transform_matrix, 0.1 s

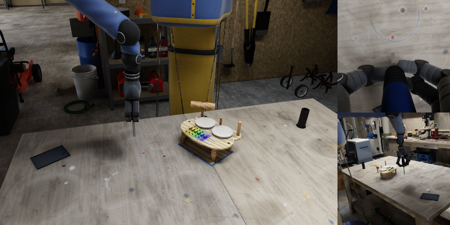R 721 -82 192, 5 -3 -100, 93 36 3, 10, tips 0 -18 157, 15 15 159, -15 13 159. Base. Camera 1640 345 793, -83 -24 -50, -28 96 0
matrix: -0.354 0.934 0.047 0.721 0.934 0.355 -0.034 -0.082 -0.049 0.032 -0.998 0.192; gripper: 0.010; thumb: 0.000 -0.018 0.157; index: 0.015 0.015 0.159; middle: -0.015 0.013 0.159
base: 0.000 0.000 0.000

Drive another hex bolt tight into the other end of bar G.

matrix: -0.271 0.962 0.043 0.733 0.961 0.273 -0.037 -0.132 -0.047 0.032 -0.998 0.185; gripper: 0.001; thumb: 0.000 -0.004 0.148; index: 0.015 0.001 0.152; middle: -0.015 0.003 0.154
